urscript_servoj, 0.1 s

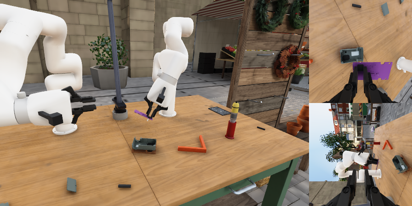R joints 16 16 -38 123 81 111 -49, 502 -213 291, 0 100 0, 0 0 -100, 18. L joints 43 -9 -13 139 33 43 -20, 408 53 188, -3 -45 -89, -45 -79 41, 12. Camera 1054 -230 480, -86 39 -33, 41 91 3
servoj([0.2822, 0.2876, -0.6563, 2.1385, 1.4221, 1.9341, -0.8564]) # right
rq_move(203) # right
servoj([0.7480, -0.1572, -0.2212, 2.4178, 0.5826, 0.7428, -0.3488]) # left
rq_move(221) # left

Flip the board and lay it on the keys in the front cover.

servoj([0.2699, 0.3013, -0.6558, 2.1213, 1.4228, 1.9511, -0.8535]) # right
servoj([0.7409, -0.0303, -0.1055, 2.3563, 0.1789, 0.7329, 0.0218]) # left
rq_move(235) # left
